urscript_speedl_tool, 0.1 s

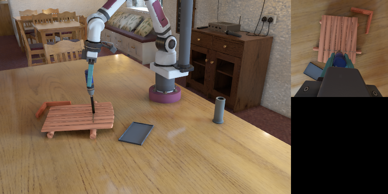R -241 371 992, -19 98 -2, -14 0 99, 30. Camera 550, -1 41 91, 100 1 0

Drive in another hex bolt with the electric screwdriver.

speedl(in_tool([0.012, -0.006, -0.015, 0.00, 0.00, 0.00]), a=5)
rq_move(190)
